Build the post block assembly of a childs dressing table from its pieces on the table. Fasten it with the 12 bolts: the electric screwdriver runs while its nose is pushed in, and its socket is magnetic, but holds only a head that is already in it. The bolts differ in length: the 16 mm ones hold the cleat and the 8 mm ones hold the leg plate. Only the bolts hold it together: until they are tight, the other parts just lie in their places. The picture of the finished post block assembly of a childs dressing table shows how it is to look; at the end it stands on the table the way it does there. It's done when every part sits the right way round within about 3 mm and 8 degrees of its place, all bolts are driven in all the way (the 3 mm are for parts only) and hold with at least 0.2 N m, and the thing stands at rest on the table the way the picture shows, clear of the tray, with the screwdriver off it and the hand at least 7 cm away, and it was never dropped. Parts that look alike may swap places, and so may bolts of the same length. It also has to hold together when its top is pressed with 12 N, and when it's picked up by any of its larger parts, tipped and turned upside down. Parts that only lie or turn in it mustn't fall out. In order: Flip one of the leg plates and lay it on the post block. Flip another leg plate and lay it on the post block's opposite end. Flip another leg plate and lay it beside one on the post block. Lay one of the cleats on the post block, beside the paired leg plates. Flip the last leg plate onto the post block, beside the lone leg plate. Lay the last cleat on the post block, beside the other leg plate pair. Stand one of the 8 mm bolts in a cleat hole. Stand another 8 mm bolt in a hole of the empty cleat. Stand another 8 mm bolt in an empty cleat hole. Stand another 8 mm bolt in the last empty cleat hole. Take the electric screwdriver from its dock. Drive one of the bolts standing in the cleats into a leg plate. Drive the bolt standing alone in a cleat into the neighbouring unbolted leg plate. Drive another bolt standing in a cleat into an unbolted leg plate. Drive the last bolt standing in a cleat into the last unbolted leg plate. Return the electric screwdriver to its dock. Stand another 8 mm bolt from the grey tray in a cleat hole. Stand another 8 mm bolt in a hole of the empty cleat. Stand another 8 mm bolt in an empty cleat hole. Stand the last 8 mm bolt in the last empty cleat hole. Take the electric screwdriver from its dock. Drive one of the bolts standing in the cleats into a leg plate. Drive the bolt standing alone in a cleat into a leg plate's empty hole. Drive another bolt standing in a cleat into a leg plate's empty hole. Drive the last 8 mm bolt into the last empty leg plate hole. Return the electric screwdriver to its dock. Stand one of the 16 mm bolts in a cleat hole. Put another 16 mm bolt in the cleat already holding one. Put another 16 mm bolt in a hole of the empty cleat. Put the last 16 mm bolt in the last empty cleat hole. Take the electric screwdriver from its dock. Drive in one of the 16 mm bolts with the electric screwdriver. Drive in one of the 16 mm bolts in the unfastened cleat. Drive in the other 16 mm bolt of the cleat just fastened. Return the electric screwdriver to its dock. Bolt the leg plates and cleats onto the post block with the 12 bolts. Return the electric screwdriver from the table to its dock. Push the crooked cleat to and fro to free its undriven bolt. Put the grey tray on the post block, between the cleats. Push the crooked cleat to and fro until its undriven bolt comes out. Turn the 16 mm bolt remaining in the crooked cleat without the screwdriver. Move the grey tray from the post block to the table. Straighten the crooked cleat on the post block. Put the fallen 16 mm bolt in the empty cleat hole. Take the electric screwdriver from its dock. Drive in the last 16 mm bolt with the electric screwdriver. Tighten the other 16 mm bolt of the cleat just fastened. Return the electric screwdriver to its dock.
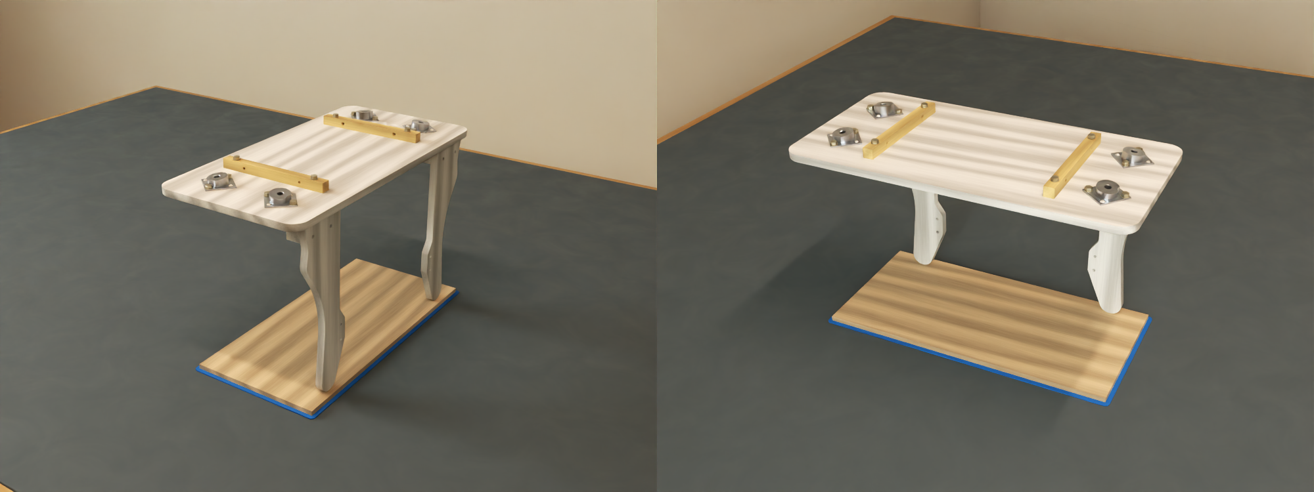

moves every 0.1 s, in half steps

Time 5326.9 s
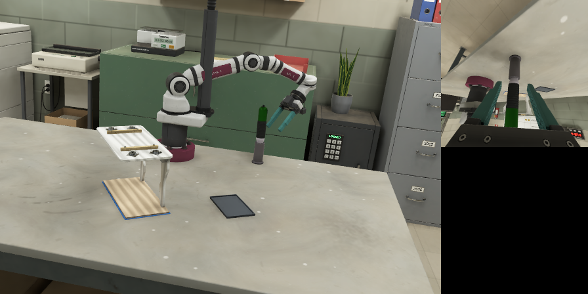C519 R565632718446570454563498422056

hold
hold
hold
hold
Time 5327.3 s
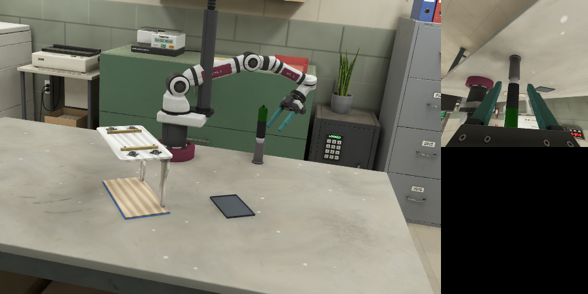C519 R565632718446570454563498422056

done
